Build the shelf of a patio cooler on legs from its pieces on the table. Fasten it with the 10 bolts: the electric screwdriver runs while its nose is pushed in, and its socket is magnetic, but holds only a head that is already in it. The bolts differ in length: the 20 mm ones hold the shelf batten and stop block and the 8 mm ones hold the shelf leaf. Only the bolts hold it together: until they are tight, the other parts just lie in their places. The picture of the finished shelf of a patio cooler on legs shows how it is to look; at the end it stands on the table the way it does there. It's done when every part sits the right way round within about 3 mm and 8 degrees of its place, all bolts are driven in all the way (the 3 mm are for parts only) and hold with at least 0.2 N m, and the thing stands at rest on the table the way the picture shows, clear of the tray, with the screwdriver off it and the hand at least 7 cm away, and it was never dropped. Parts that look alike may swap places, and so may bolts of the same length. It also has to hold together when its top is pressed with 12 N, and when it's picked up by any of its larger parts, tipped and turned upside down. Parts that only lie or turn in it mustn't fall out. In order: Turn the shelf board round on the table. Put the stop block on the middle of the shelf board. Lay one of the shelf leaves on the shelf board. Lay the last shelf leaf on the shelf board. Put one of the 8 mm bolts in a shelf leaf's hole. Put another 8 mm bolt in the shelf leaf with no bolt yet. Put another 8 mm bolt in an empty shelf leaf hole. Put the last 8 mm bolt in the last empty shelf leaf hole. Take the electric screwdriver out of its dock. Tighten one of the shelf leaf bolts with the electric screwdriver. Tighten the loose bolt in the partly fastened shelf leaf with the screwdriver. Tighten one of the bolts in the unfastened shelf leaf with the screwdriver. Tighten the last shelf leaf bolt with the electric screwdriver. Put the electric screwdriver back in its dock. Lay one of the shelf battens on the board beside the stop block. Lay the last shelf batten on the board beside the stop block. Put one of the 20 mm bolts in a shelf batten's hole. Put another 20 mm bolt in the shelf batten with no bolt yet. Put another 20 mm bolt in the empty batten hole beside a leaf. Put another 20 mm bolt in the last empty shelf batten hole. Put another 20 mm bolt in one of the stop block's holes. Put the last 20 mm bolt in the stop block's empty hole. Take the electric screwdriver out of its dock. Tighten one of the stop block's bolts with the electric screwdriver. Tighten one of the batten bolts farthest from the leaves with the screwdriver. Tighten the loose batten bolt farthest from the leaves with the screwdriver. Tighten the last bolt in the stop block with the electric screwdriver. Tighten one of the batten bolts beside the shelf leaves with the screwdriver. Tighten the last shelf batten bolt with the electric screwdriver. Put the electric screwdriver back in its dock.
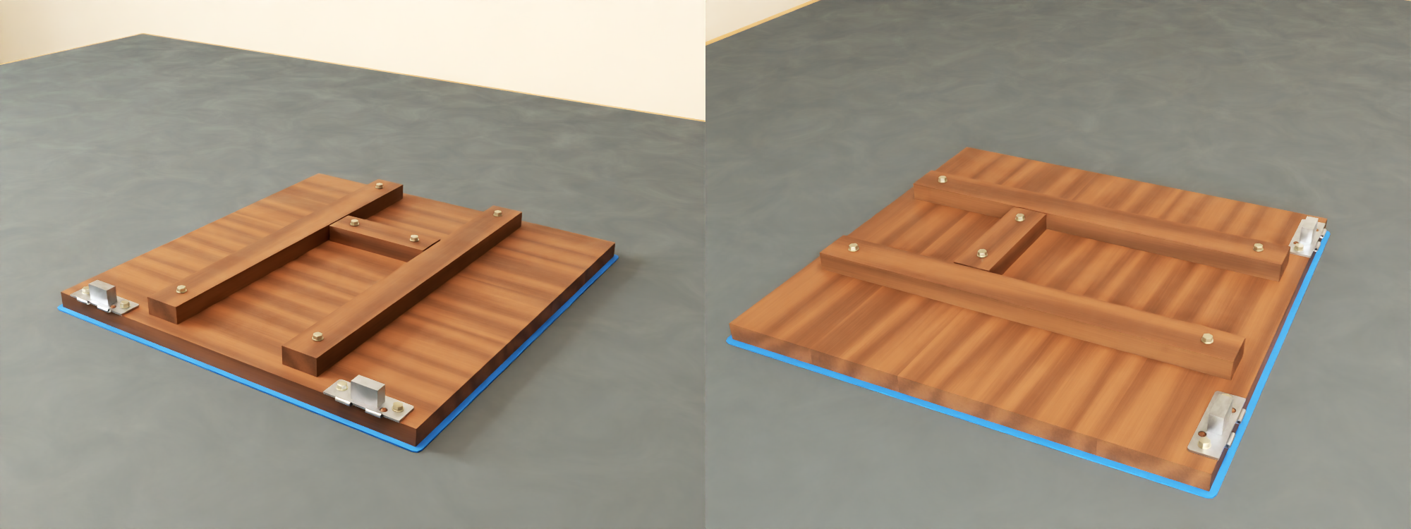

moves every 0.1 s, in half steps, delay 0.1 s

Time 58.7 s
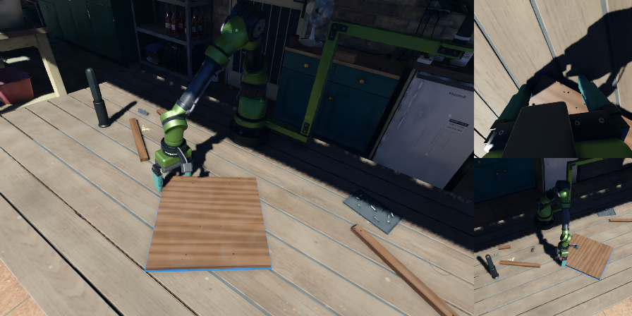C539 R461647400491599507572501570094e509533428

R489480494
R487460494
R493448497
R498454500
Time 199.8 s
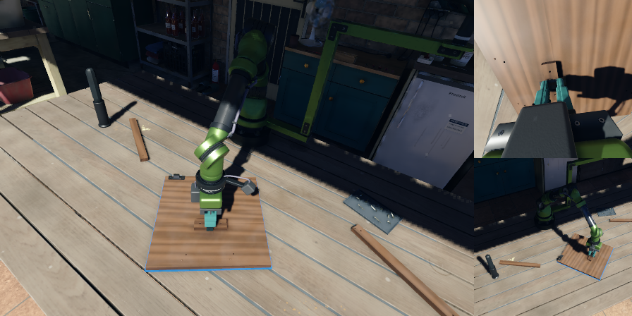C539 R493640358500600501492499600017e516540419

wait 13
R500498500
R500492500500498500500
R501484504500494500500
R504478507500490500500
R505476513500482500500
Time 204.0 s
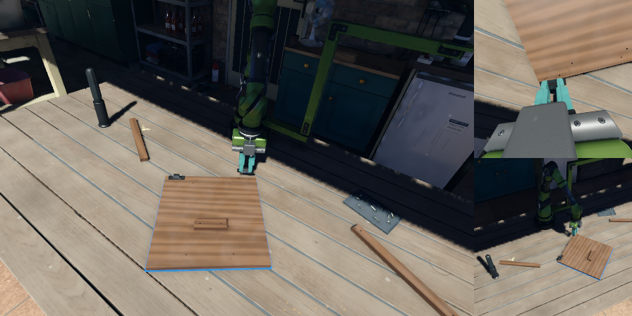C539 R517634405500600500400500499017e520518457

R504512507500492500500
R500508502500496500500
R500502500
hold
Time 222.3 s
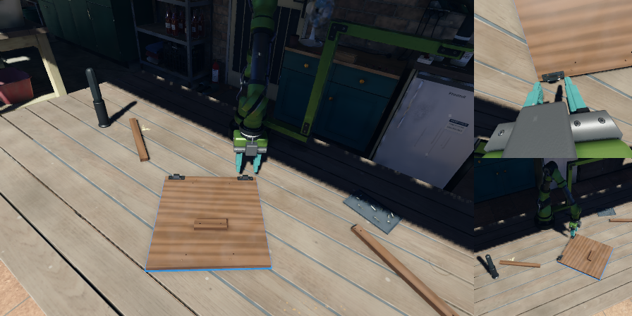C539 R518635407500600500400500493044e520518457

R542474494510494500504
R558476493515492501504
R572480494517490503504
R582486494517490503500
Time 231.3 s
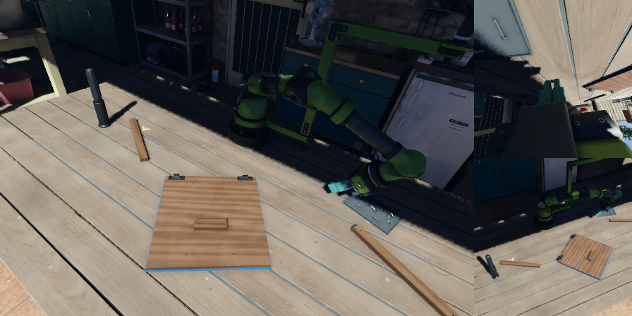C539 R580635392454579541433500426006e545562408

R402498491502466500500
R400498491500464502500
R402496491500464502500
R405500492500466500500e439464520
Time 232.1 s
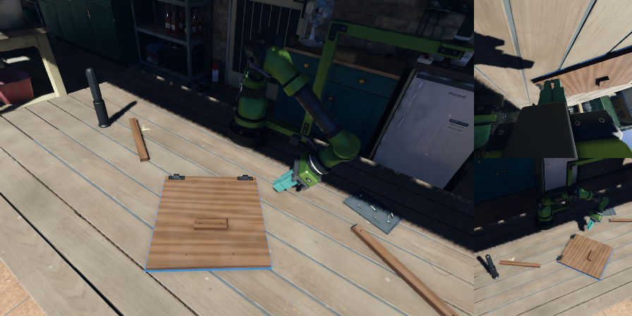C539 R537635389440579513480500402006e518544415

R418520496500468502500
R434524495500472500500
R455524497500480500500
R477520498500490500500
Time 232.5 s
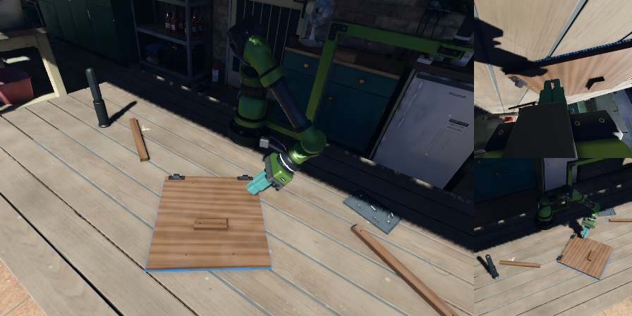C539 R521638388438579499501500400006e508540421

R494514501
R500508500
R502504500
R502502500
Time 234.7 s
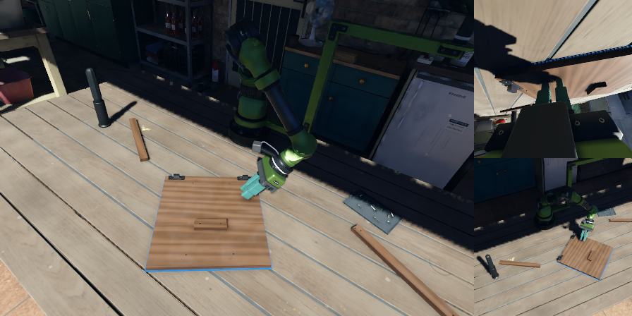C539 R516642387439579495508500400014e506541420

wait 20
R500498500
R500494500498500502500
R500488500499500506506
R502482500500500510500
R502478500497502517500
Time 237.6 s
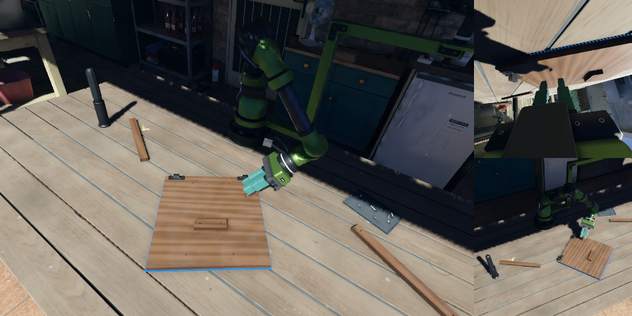C539 R517636388425566494507500400020e516540419

R501498504499502525500
R500504502500500518500
R500506500498500511500
R500506500499500506500
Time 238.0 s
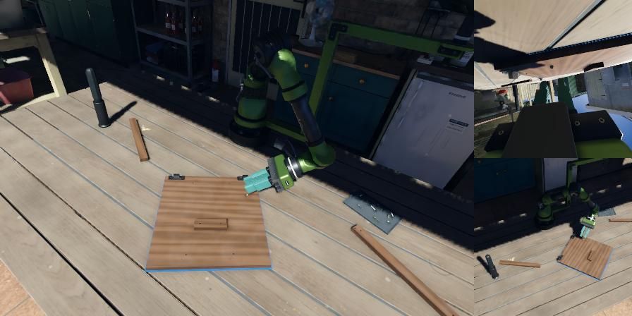C539 R517635389415552494507500400020e525544415

hold
hold
hold
hold
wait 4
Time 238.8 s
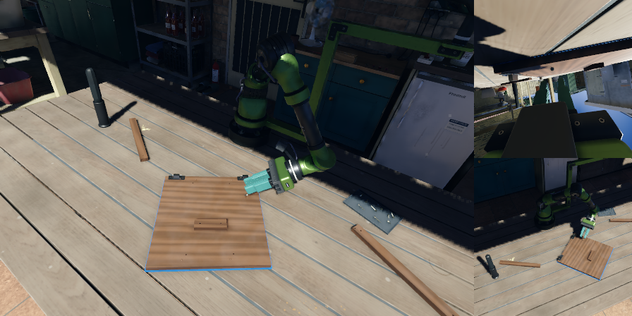C539 R517636389413548494507500400020e527546414

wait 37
R500502500500502500492
R500508498e494510491
R499514496500504500500
R501520496500506500500
R501520496500506500500
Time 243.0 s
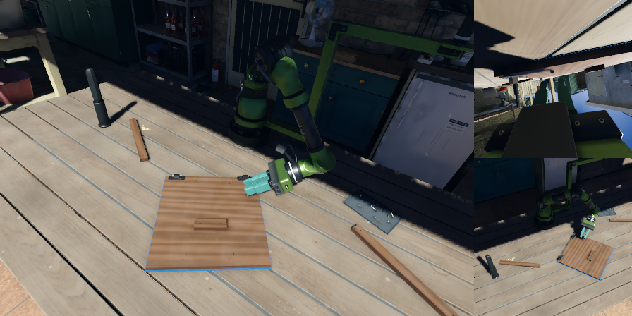C539 R517638388412548496505500400020e526548412

R500516498
R500512500
R500508500
R500504500
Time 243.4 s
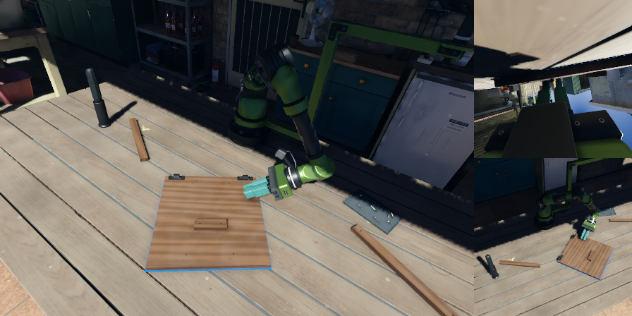C539 R517641388412548498502500400012e527551410

R500504500
R500504500500500498488
hold
hold
hold
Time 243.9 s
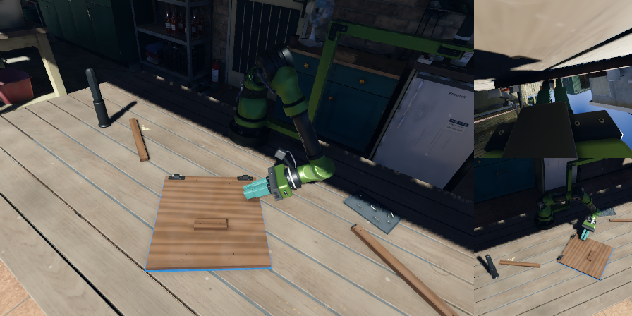C539 R517642388412548498502500400012e527551410

hold
hold
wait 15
R500500500
R498494500
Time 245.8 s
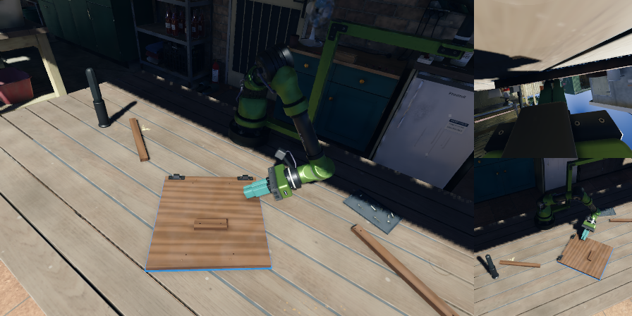C539 R517642388412548498502500400006e527551410

R494482501501500494500
R488472502502500487500
R476466505500502482500
R467466507501502473500
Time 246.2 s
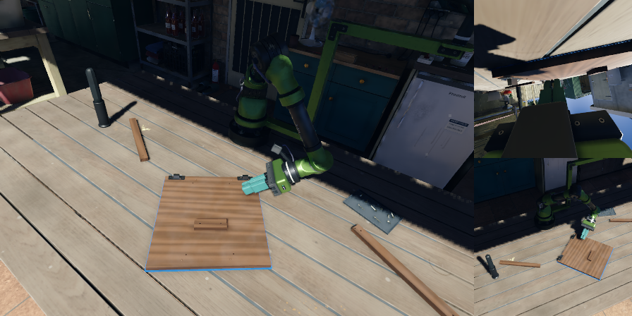C539 R515637388416554498502500400006e523547413

R455472509502500469500e420446561
R447478510502500467500
R441484510502500467500
R438488508502500467500
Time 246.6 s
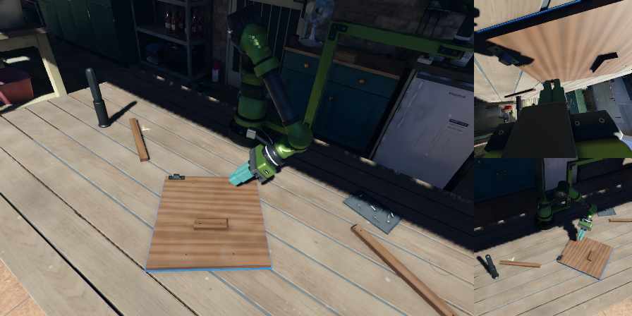C539 R505631390431573499501500400006e507535426

R437490510501502465500
R437492512501502465500
R437492512502500467500e455484574
R438494514500500467500
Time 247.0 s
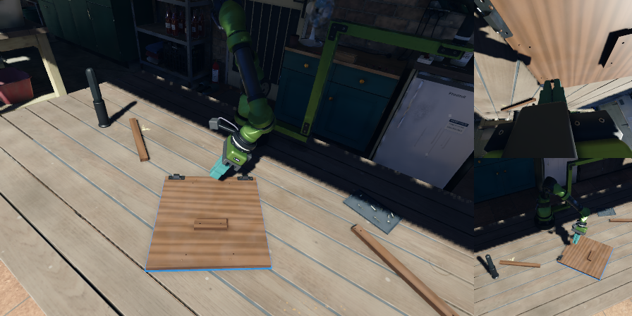C539 R491629392452588500501501400006e496528444

R438496514500500467500
R437500512502500467500
R439502512502500467500
R440502514502500467500
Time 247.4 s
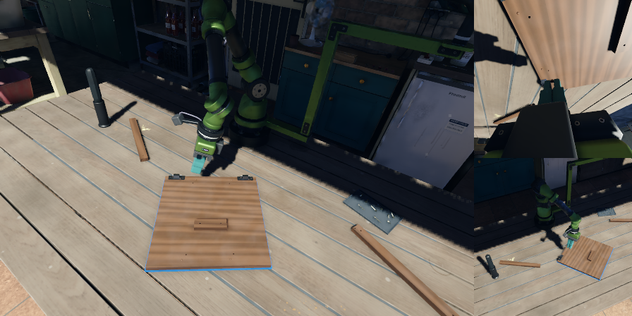C539 R478629395476597500501501400006e487527457

R440504516502500467500e434536539
R440508516501500465500
R444512515502500467500
R448514514502500469500
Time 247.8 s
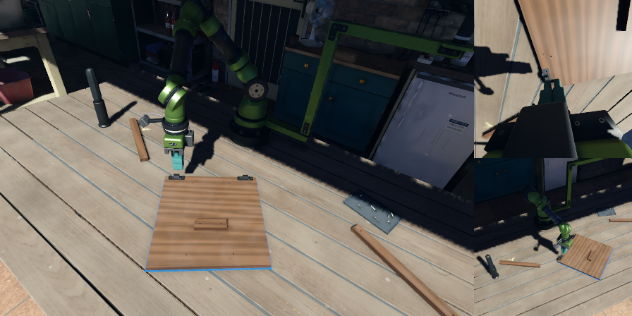C539 R466630398499600500501500400006e473535466

R458518514501500473500
R469520510500500480500
R481518506502500487500
R492514502501498494500
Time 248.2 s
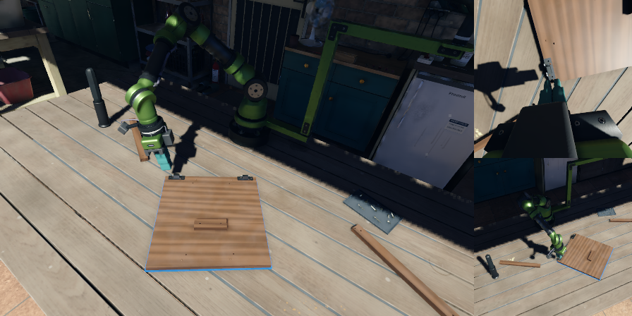C539 R456634401521598501501501400006e463544469

R498506500
R498502500500500500500
hold
hold
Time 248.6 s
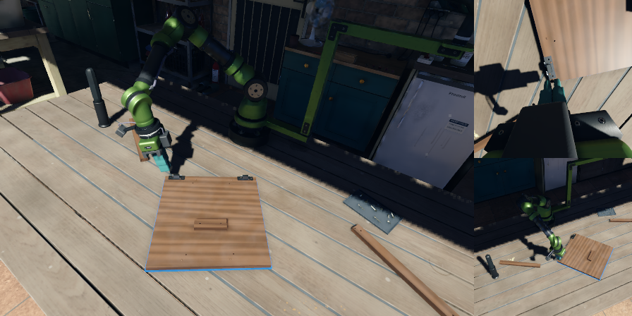C539 R456635401522597501502501400006e462546468

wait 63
R500504500
R502510502
R502518502
R498524502
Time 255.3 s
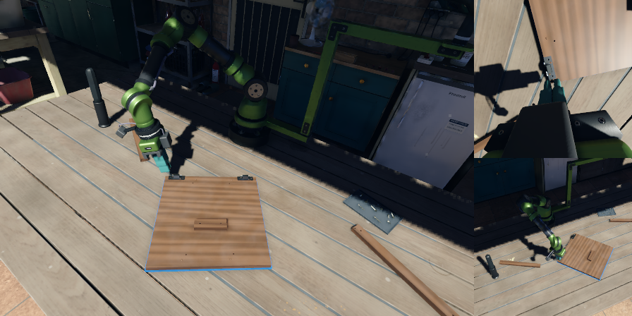C539 R456636401522597501502501400006e461547468

R498526502
R500526500
R500520500
R500512500
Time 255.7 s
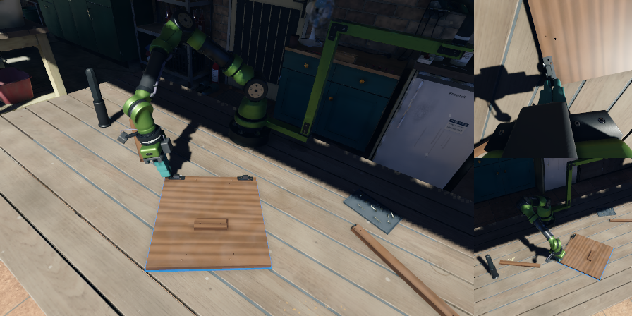C539 R456641402522597501502501400006e460549467

R500506500
R500504500
R502502500
hold
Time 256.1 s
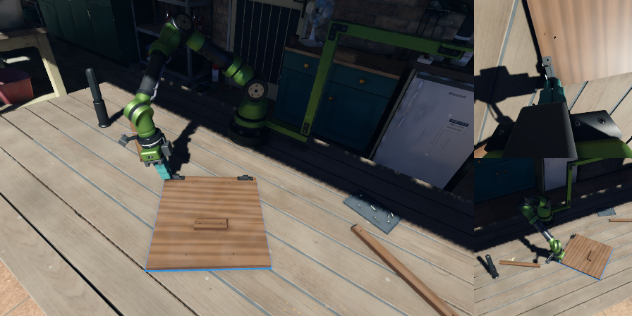C539 R456643402522597501502501400006e459550467

R502500500
R500500502
R498500502500500498500
hold
R496500501
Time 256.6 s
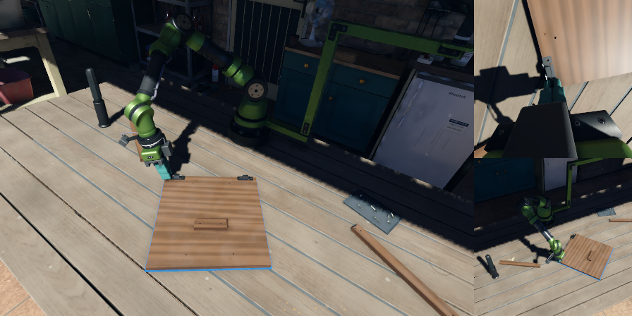C539 R456643402522598501502501400006e459550467

R496500499
hold
R498500498
R500502498
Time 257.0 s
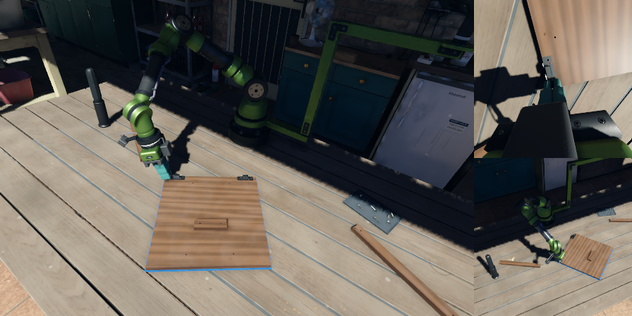C539 R456643402524597501502501400006e459551467

hold
R502500500
hold
R500500502
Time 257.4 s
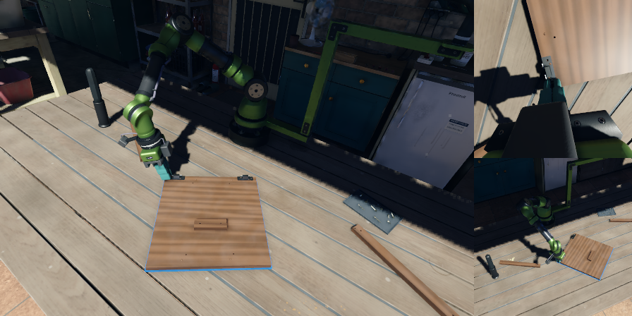C539 R456644402523597501502501400006e459551467

hold
hold
R498500500
hold
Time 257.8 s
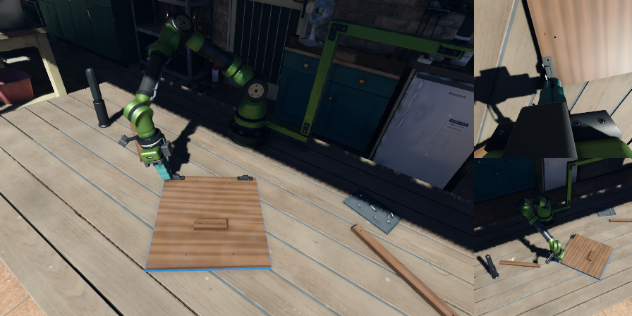C539 R456644402523597501502501400006e459550467

hold
R500500500
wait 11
R500500500500500500514
R500500500500500500504
hold
R500494500
R500486500500500500516
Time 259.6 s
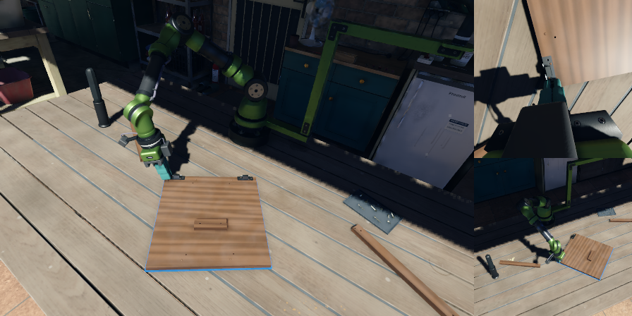C539 R456644402523597501502501400006e459550467

R500476502
R500470502
R500472500
R500480498
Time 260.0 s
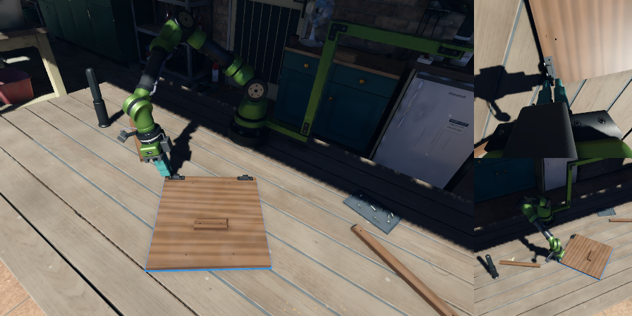C539 R456639402523597501502501400010e460548468

R500490498
R500496500
hold
hold
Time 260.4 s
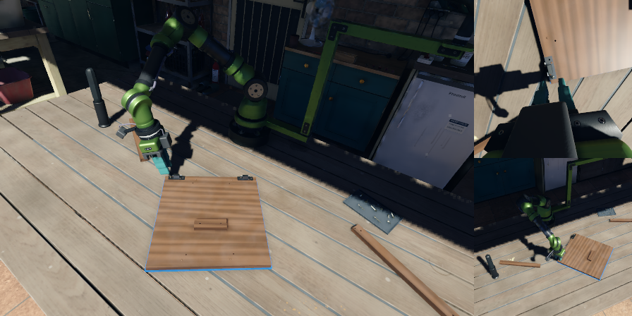C539 R456636402523597501502501400022e461546468

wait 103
R500498500
R504492497e500500502
R513484491500498502503
R526476485501496504500
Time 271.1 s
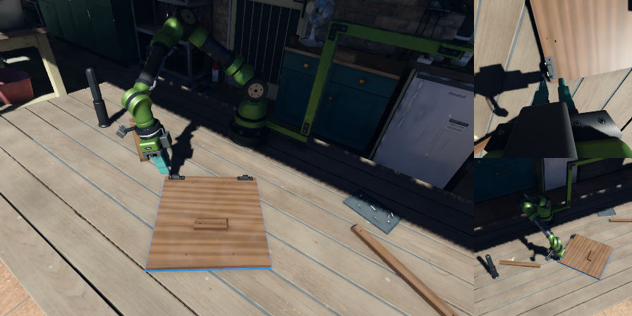C539 R456635402523597501502501400022e462546469

R542472473499494506500
R558476462500494510500
R571482455498492511503
R579486454498490511495e523486463
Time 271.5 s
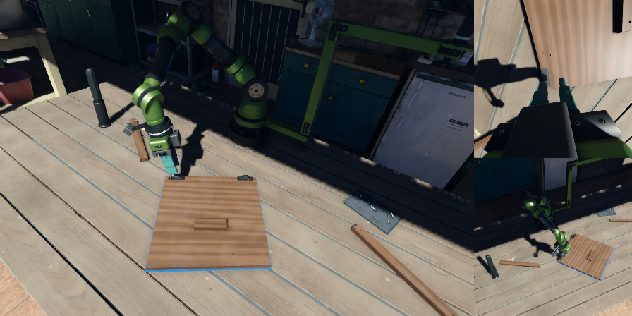C539 R465630396518598502506501400025e466542465

R583490455498492511500
R586494461498492511500
R585496465498492511505
R586498469498492509500
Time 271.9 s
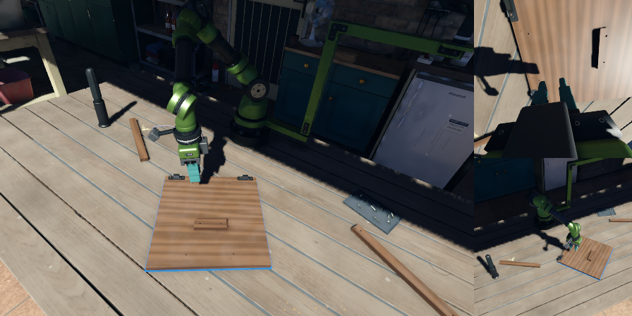C539 R483628386509600502512501401025e472538456

R586500473498490509500
R589500476498490509500e532496457
R591500478498492511500
R592502480498492511500
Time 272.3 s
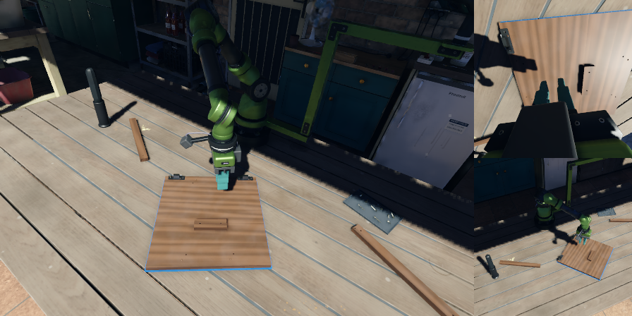C539 R502628380502600501519501402020e479536446

R591502484496492509500
R591498488496492509500
R592498492496492509500
R593502496496492509500e547506460
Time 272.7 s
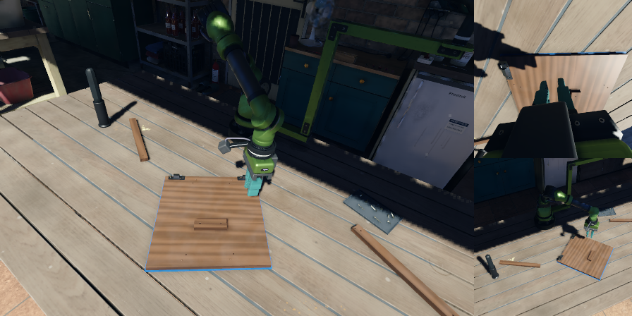C539 R522628376494600499525500403020e490535436

R593502498498490509500
R596500499498490509500
R595500504496492509500
R593502508496492509500
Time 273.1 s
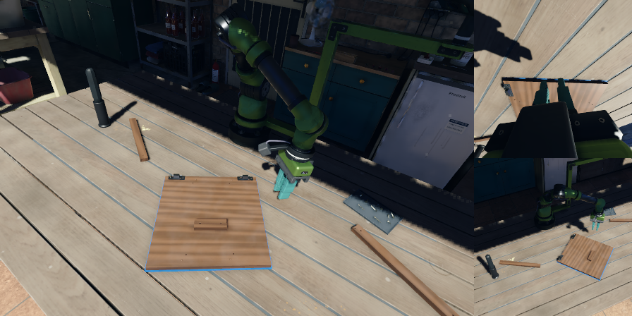C539 R543628376487599496532501405020e502536427

R594502512496492509500
R595502518496492509500
R594504520494490509500e569516476
R590506523494490509500
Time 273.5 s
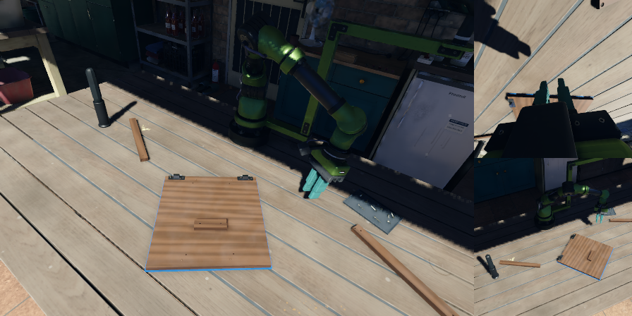C539 R564628378479598492537500407020e517538421

R587508528496492509500
R585508530496492509500
R584510532496492509500
R582514535495492507500
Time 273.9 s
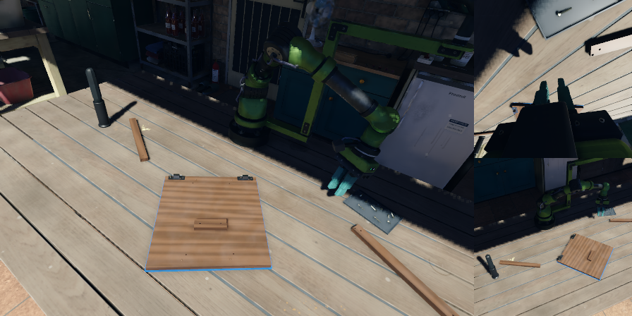C539 R581630383474596487543500410020e533542418

R581518539495490507500
R577524540494490509500e576536501
R569528537494492509500e564546494
R552530528495494507500e547550489
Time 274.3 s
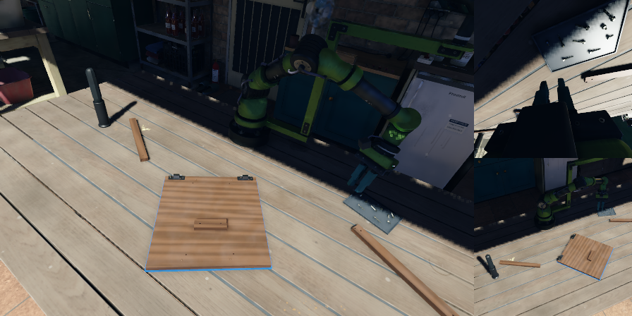C539 R601634392467593481550500413020e550549418

R536526519497494505500e530542488
R519520513
R507510507
R502504500e499508496
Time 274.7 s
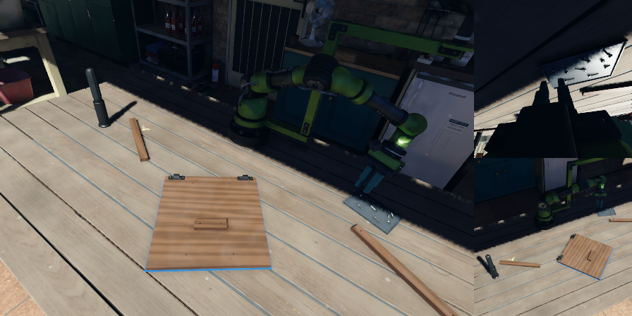C539 R609639397464591478553500415020e558558416

hold
R500500500
hold
hold
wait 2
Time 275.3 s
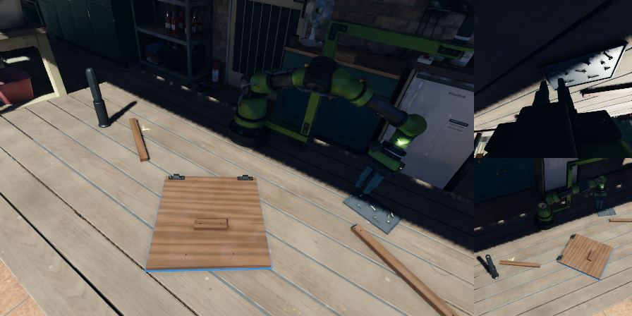C539 R610640397464591478553500415020e558558416

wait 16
R500500500500500500492
R500504500
R502508498e501512494
R502514498
R502520498e500522488
R502520498
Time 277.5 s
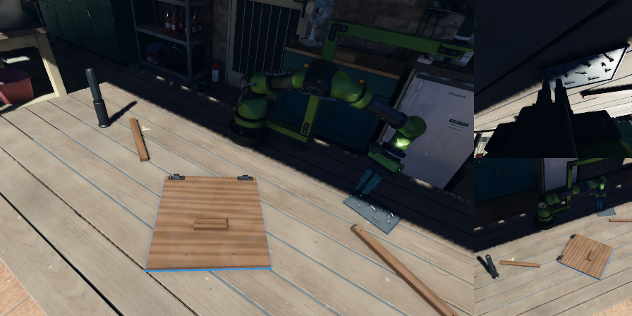C539 R610642397464591478553500415012e558560415

R502516498
R502510498
R500508500e498512492
hold
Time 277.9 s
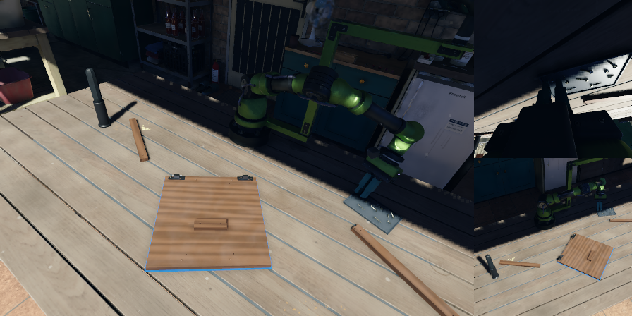C539 R610645397464591478553500415012e559563413

hold
R500502500500500500488
hold
hold
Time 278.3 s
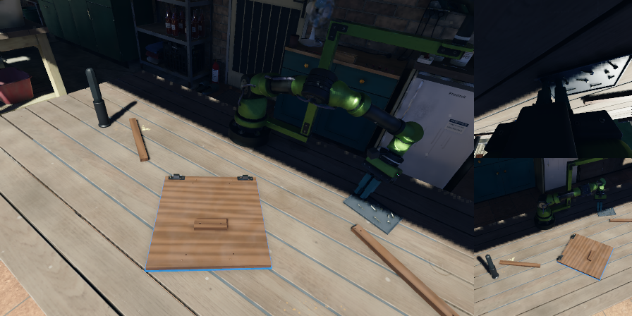C539 R610646397464591477553500415012e558565412

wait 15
R500500500
R498494500
R494486499
R483478495
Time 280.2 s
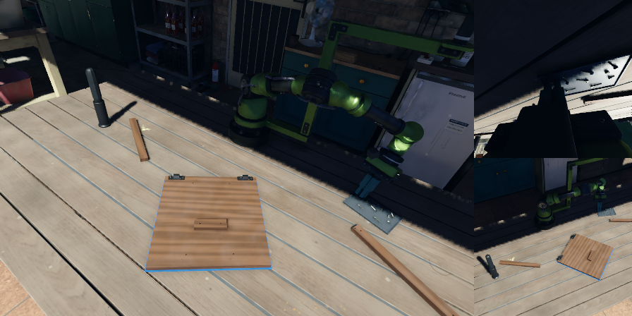C539 R610645397464591478553500415006e558564412

R470472492500502500500
R450470485
R433472479500504502500e439470490
R424478476
